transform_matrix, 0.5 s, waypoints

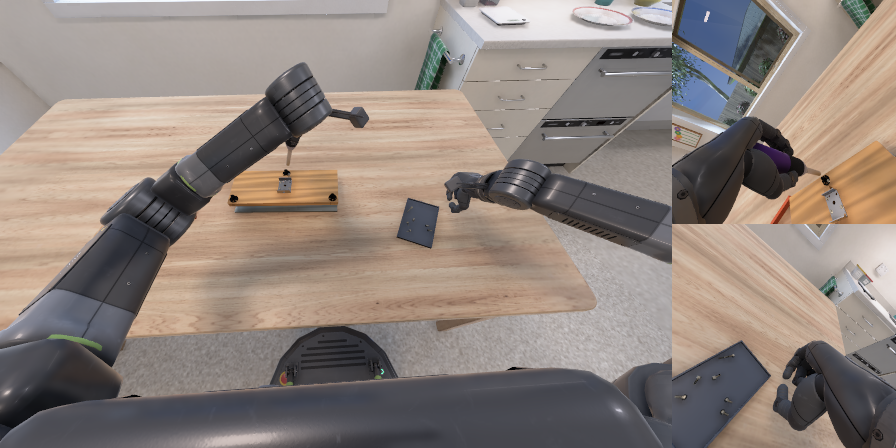R 469 -345 56, 0 1 -100, 99 -11 0, 1, tips 18 35 107, 18 59 107, 6 43 74, -10 40 66, -22 39 59. L 575 61 226, 28 27 -92, -96 2 -28, 22, tips 15 -23 124, 24 -59 125, 7 -62 125, -11 -43 57, -22 -42 51. Base. Head -3 53. Camera 109 -6 556, 53 -3 -85, -6 -100 0
right matrix: 0.112 0.994 0.000 0.469 0.994 -0.112 0.005 -0.345 0.005 -0.001 -1.000 0.056; gripper: 0.001; thumb: 0.018 0.035 0.107; index: 0.018 0.059 0.107; middle: 0.006 0.043 0.074; ring: -0.010 0.040 0.066; little: -0.022 0.039 0.059
left matrix: 0.056 -0.959 0.277 0.575 -0.962 0.023 0.274 0.061 -0.269 -0.282 -0.921 0.226; gripper: 0.022; thumb: 0.015 -0.023 0.124; index: 0.024 -0.059 0.125; middle: 0.007 -0.062 0.125; ring: -0.011 -0.043 0.057; little: -0.022 -0.042 0.051
base: 0.000 0.000 0.000
head: -0.059 0.922

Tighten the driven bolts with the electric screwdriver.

right matrix: 0.112 0.994 0.000 0.469 0.994 -0.112 0.005 -0.345 0.005 0.000 -1.000 0.056; index: 0.018 0.059 0.108; ring: -0.010 0.041 0.065
left matrix: 0.056 -0.959 0.277 0.575 -0.961 0.024 0.274 0.061 -0.270 -0.282 -0.921 0.227; gripper: 0.007; thumb: 0.016 -0.050 0.116; index: 0.022 -0.050 0.122; middle: 0.006 -0.050 0.120; ring: -0.010 -0.043 0.056
